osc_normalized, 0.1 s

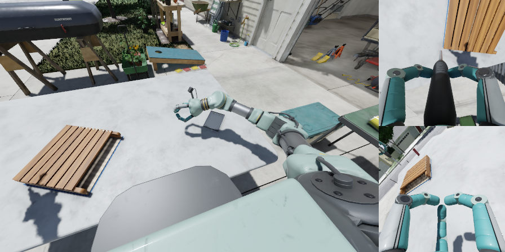R 581 -102 880, 32 87 -38, 25 -47 -85, 10, tips 0 -13 132, 11 7 133, -11 7 132. L 489 633 1040, -4 -2 -100, 18 -98 1, 28, tips 0 21 132, 20 -15 133, -17 -10 132. Base. Head -18 50. Camera 99 -22 1357, 60 -20 -77, -31 -95 0

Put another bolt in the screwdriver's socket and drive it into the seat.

[0.002, -0.068, -0.018, -0.010, 0.175, -0.079, 0.84, 0.000, 0.000, 0.000, 0.000, 0.000, 0.000, 0.000, 0.000, 0.000, 0.000, 0.000, 0.000, 0.000, 0.000, 0.000, 0.82, 0.000, 0.000, 0.000, 0.000, 0.000, 0.000, 0.000, 0.000, 0.000, 0.000, 0.000, 0.000, 0.000, 0.000]
